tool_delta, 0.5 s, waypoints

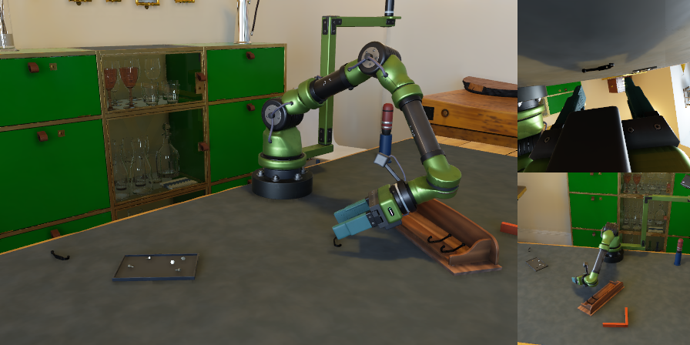R 170 399 955, -86 48 16, -19 0 -98, 69. Camera 443, 0 29 96, 100 0 0

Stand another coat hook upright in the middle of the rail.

R505500505500498500501
